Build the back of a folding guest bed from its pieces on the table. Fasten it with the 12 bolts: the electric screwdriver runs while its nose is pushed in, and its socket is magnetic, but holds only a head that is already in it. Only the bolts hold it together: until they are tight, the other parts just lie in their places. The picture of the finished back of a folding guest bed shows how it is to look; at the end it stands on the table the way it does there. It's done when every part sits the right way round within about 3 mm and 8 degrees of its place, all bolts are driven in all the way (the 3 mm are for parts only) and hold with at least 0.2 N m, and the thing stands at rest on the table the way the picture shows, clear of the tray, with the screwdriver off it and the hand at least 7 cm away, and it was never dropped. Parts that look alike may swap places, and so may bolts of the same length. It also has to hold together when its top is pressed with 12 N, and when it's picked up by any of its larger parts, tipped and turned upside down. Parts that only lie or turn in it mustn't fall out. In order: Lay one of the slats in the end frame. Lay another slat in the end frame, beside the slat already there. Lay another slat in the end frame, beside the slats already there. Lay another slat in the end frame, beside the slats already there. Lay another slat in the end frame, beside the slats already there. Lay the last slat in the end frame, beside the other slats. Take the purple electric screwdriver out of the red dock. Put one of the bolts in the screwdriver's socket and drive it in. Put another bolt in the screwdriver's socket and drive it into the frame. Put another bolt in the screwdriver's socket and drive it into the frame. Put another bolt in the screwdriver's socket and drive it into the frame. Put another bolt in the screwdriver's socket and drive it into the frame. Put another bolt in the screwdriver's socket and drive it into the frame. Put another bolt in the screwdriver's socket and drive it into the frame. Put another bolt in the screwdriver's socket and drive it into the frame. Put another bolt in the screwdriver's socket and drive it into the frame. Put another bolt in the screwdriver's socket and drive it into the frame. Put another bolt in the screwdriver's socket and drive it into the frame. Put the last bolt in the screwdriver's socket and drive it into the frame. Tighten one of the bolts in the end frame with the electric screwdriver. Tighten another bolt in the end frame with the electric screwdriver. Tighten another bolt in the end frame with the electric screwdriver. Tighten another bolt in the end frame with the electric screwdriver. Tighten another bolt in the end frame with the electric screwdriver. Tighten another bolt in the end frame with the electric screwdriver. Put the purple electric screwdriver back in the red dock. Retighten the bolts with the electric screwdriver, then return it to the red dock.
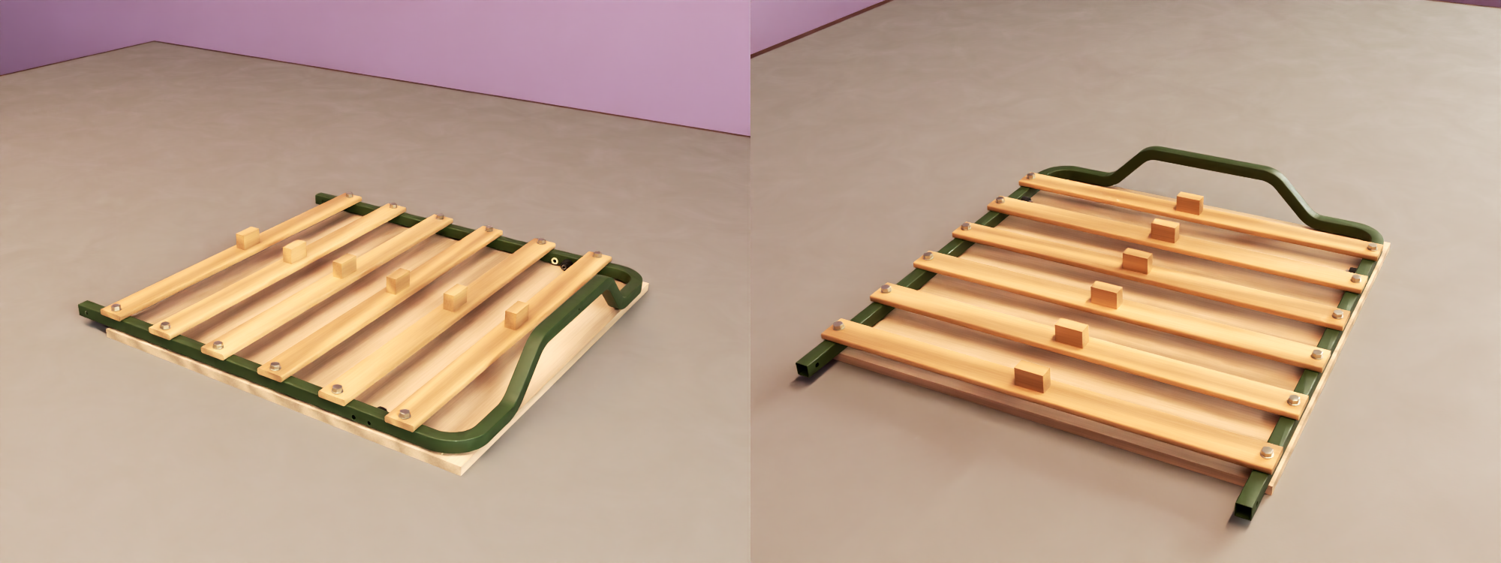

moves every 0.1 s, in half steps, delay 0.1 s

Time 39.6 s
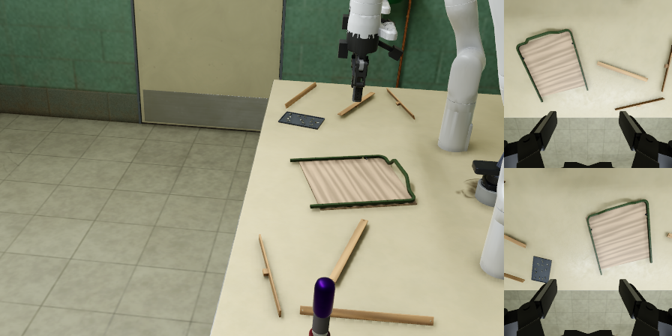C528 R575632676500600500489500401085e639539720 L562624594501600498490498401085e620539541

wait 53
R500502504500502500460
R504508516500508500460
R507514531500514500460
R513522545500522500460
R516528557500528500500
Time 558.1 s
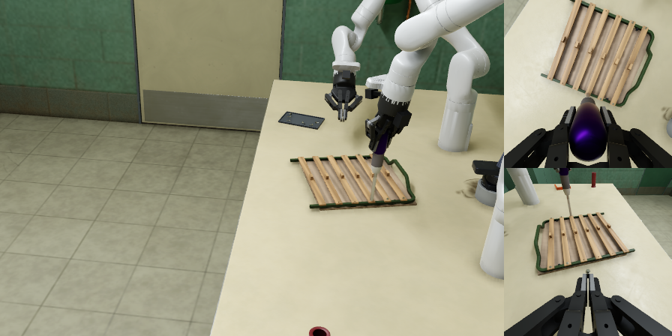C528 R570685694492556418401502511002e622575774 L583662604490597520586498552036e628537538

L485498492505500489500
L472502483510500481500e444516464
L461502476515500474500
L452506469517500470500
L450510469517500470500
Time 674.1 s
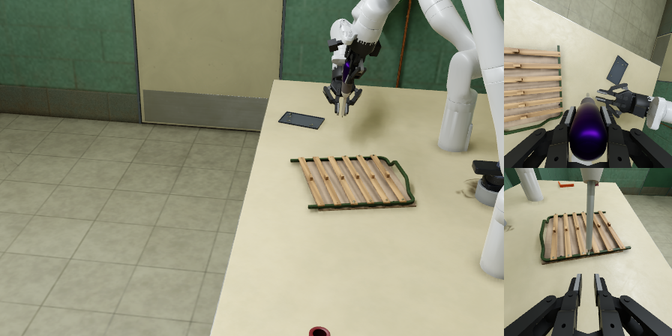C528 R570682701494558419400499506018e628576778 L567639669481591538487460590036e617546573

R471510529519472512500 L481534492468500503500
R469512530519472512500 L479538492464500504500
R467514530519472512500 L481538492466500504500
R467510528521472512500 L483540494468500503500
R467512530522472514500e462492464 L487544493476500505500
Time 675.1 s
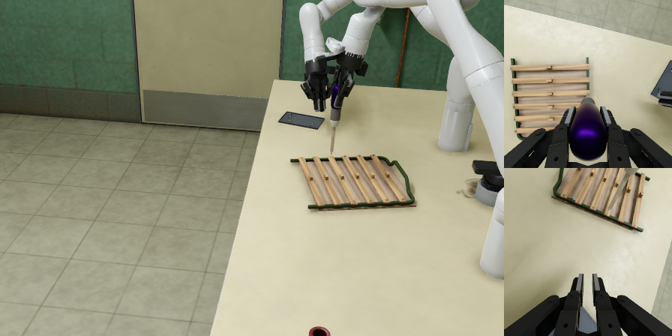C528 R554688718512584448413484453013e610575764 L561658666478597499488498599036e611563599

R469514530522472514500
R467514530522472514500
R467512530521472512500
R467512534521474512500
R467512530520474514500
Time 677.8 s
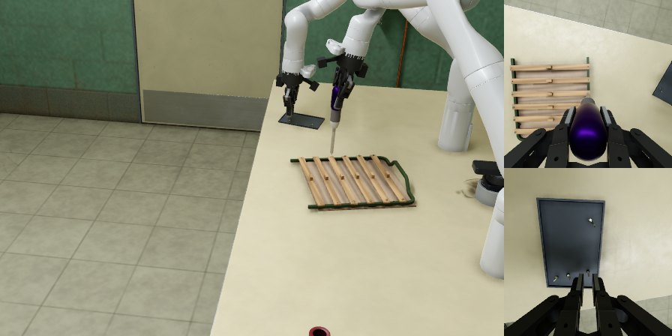C528 R532703741499600501467501405013e596576749 L561659666477597499488498599036e611563600

hold
hold
hold
hold
hold
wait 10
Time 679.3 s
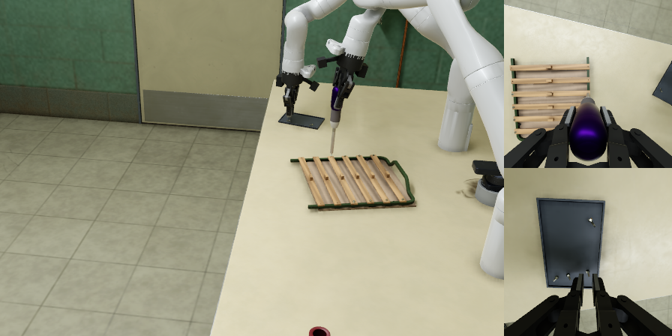C528 R532703741499600501467501405013e596576749 L561659666477597499488498599036e611563600

hold
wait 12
R500504500 L500500502
R500510500500502500500 L500502502
R502518500 L500502502
R502518500500502500500 L500502502
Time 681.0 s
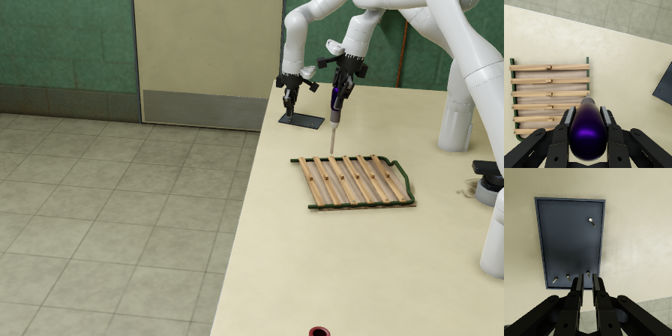C528 R532704741500600501467501406013e596577749 L561659667477597499488498599036e611563600

R502516500
R500514500 L500500502
R500510500
R500506500 L500500500
hold
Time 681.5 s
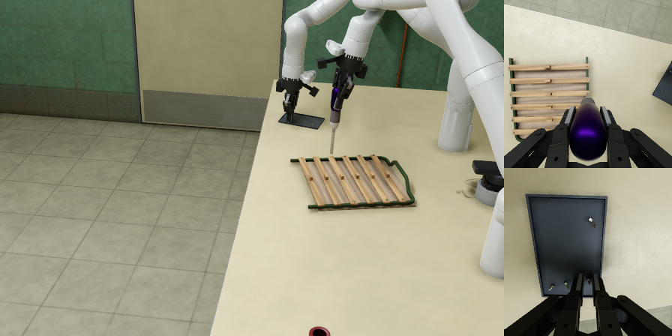C528 R532708741500600501466501406013e595579749 L561660667477597499488498599036e611564600

R500502500500500500495
hold
L500500502
L498500502
L498500498
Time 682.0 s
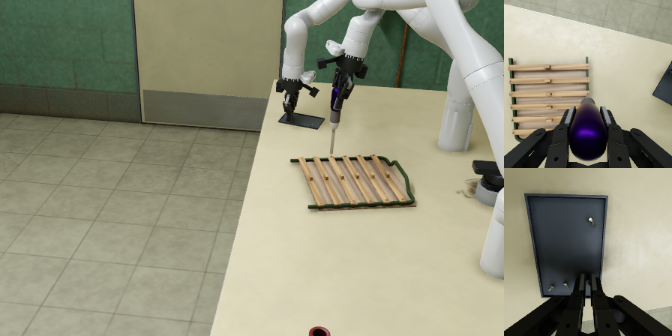C528 R532708741500600501466501406007e595579749 L561660667477597499488498599036e611564600

R502500504
R507500511 L501500494
R507500511 L504500498
R505502506 L504498502
L502496504
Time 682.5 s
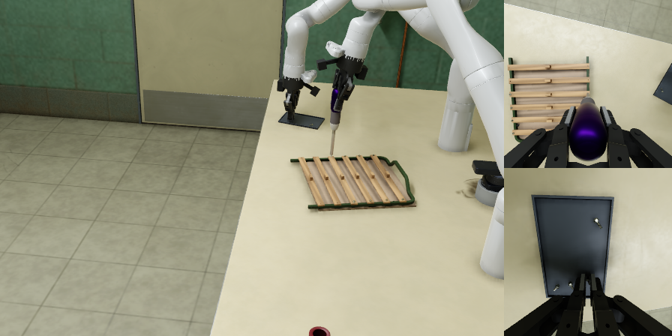C528 R533708743499600501466500406006e596578750 L561660667477597499488498599036e611563600

L498498502
L496502500
hold
hold
hold
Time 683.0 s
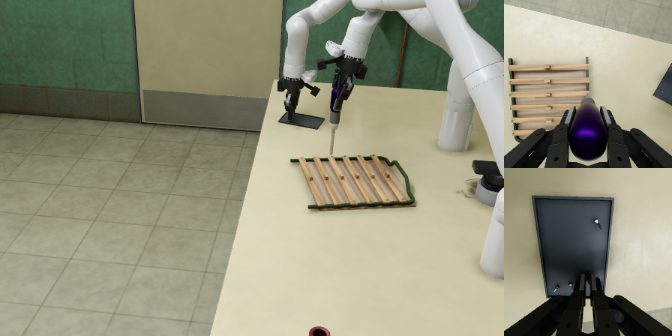C528 R533708743499600501466501406006e596578750 L560660667477597499488498599036e611564600

hold
hold
hold
hold
hold
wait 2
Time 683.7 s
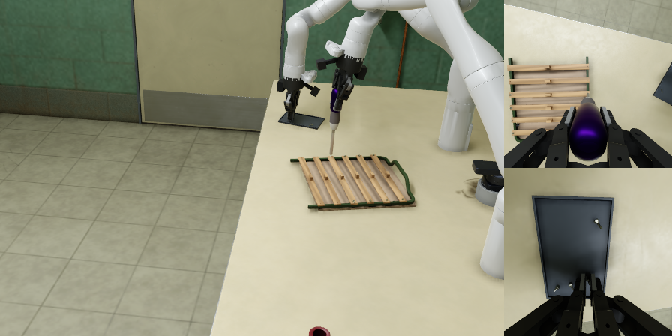C528 R533708743499600501466501406006e596578750 L560660667477597499488498599036e611564600

hold
hold
hold
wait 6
L502500500
L504502498
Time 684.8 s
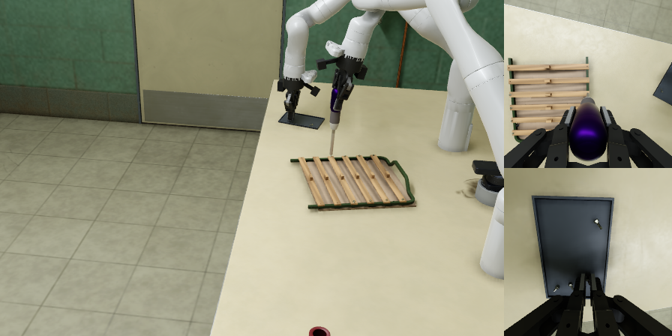C528 R533708743499600501466501406006e596578750 L560660667477597499488498599036e611564600

L502502500
L500500500
L500500500
hold
L500500500
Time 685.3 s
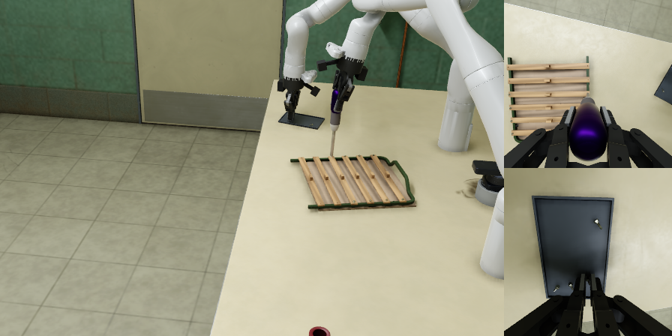C528 R533708743499600501466501406006e596578750 L561661667477597499488498599036e611564600

hold
hold
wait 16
L498500500
L496500500
L494500501
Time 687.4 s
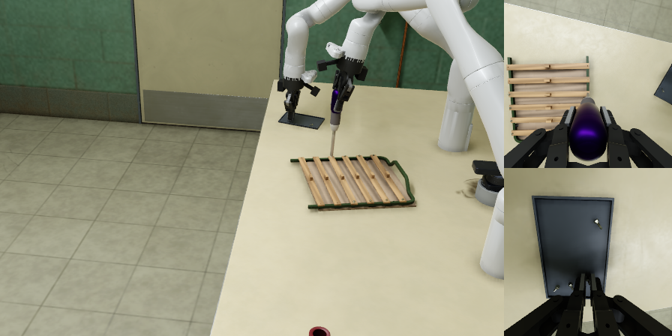C528 R533708743499600501466501406006e596578750 L561661667477597499488498599036e611564600

L498500500
L504498500
hold
L502498500
hold
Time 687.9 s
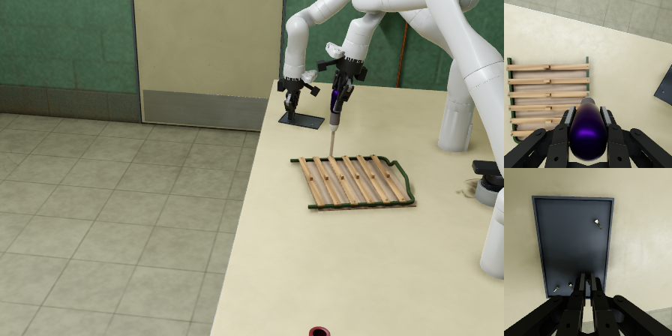C528 R533708743499600501466501406006e596578750 L560661667477597499488498599036e611564600

hold
hold
hold
L500498500
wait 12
L500500500
L500502500
L502506498
L504510498
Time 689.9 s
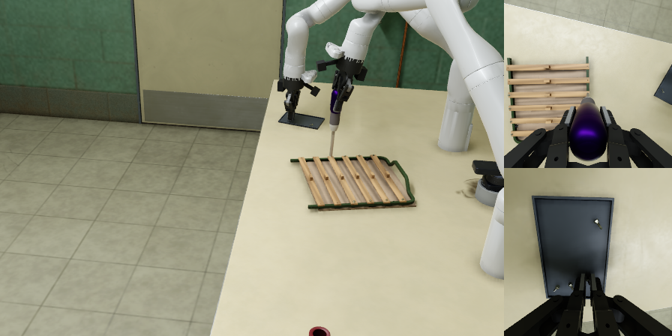C528 R533708743499600501466501406006e596578750 L560661667477597499488498599036e611564600

L504512498
L502514498
L502514496
L502514496
hold
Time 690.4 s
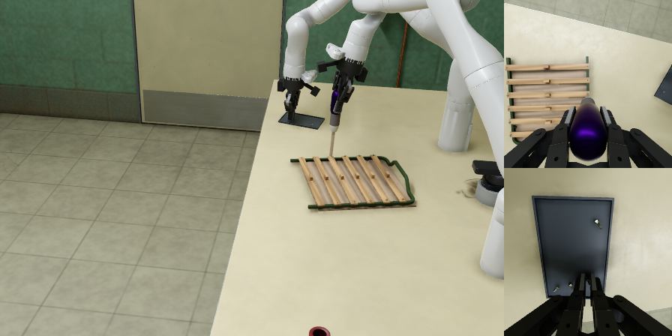C528 R533708743499600501466501406006e596578750 L561662667477597499488498599036e611563600

hold
L504514498
hold
hold
hold
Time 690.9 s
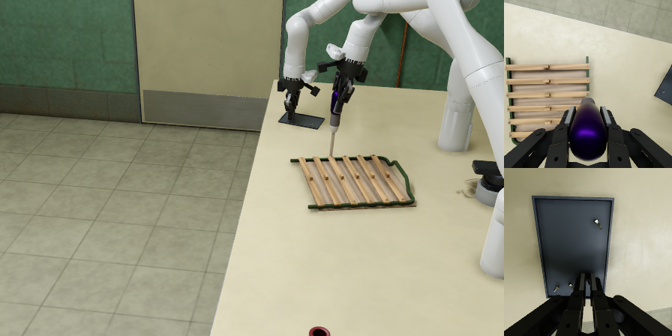C528 R533708743499600501466501406006e596578750 L561662667476597499488498599036e611563600

hold
hold
hold
L502512496
hold
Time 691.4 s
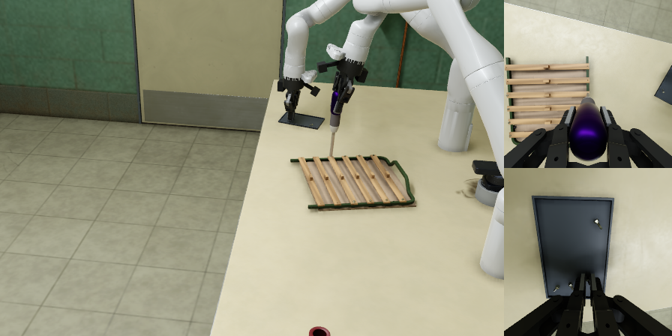C528 R533708743500600501466501406006e596578750 L561662666476597499488498599036e611563600

L500512498
hold
L502514498
hold
hold
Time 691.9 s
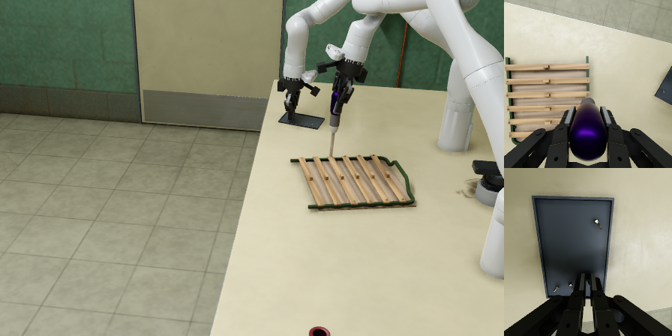C528 R533708743499600501466501406006e596578750 L561663666477597500488498599036e611564600

hold
hold
L502514498
hold
hold
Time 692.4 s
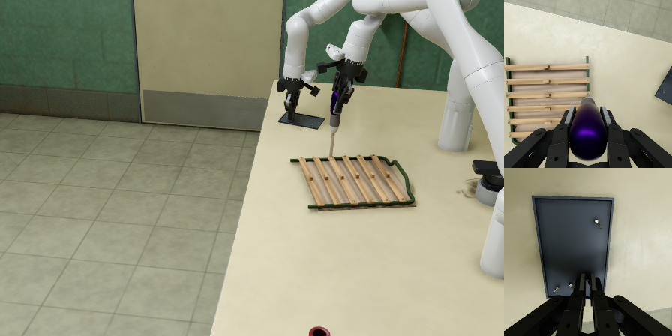C528 R533708743500600501466501406006e596578750 L561663667477597499488498599036e611563600

hold
L502514498
hold
hold
L502512496
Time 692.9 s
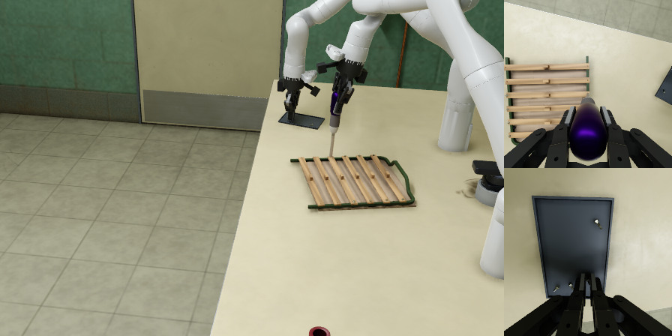C528 R533708743500600501466501406006e596578750 L561663667477597499488498599036e611564600

hold
hold
hold
L502514498
L500514498
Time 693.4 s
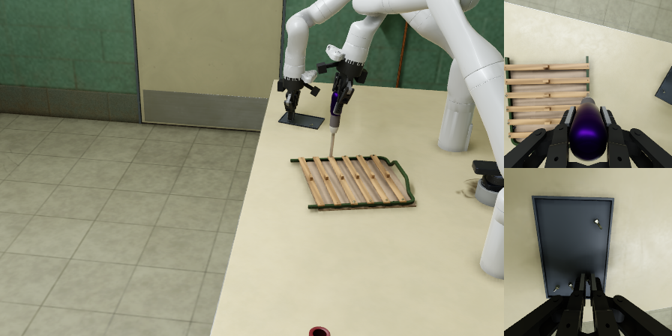C528 R533708743500600501466501406006e596578750 L561663666477597500488497599036e611563600

hold
hold
L502510498
L502506498
L502500500
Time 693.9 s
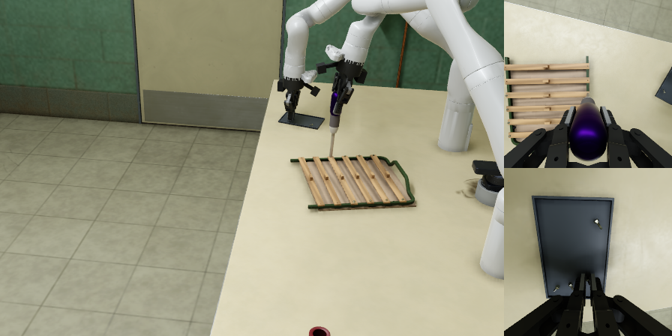C528 R533708743500600501466501406006e596578750 L560663667477597499488498599036e611564600

L500498500
hold
hold
hold
hold
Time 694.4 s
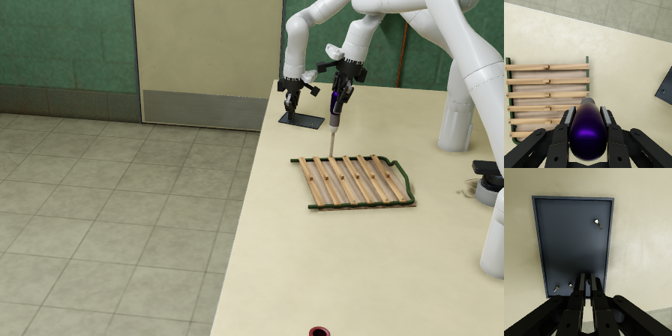C528 R533708743500600501466501406006e596578750 L560663667477597499488498599036e611564600

hold
hold
hold
hold
hold
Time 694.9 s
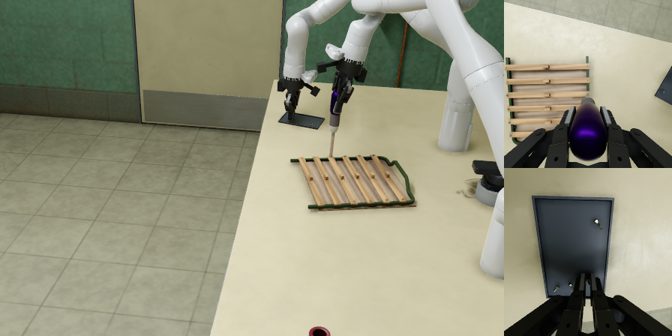C528 R533708743500600501466501406006e596578750 L560663667477597499488498599036e611564600

hold
hold
hold
hold
hold
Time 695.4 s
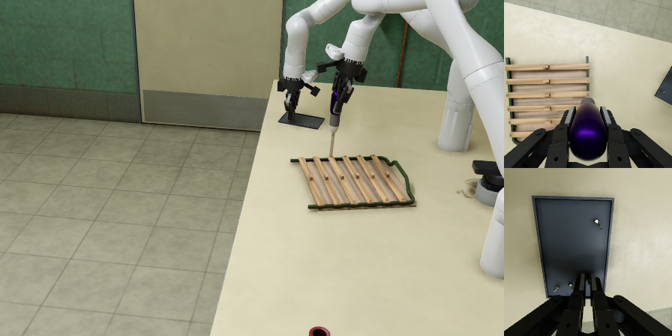C528 R533708743500600501466501406006e596578750 L560663667477597499488498599036e611564600

hold
hold
hold
hold
hold
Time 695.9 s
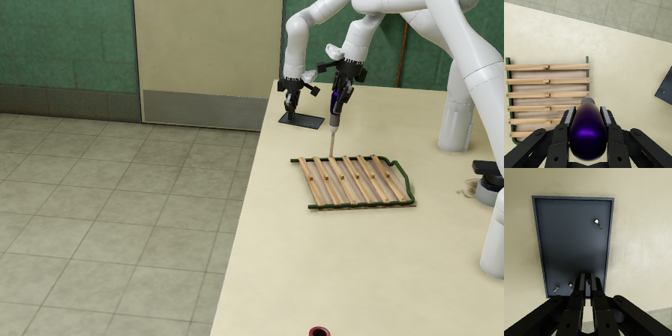C528 R533708743500600501466501406006e596578750 L560663667477597499488498599036e611564600

hold
R500502500500500500507 L500500498500500500500
L499502492504500500500
L500502482510500501500e493472458
L501502470518500502500e490456431
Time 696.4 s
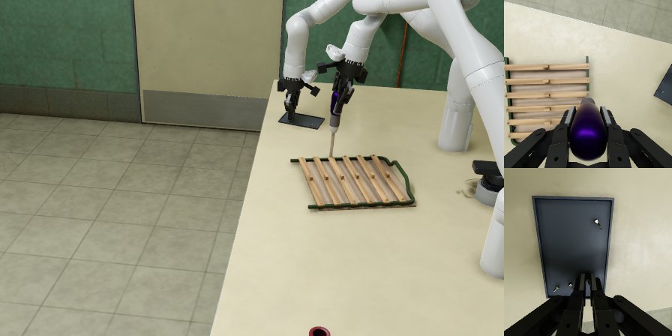C528 R533708743499600501466501406006e596578750 L561663666477597501488496599036e611562599

L504500461522500502500e493450414
R498492500 L504502459524500501500e493456412
R498486500 L504504461522498502500e491466420
R498480500500498500497 L506506461522498502500e492472424
R498474500500494500500 L504508463522500502500
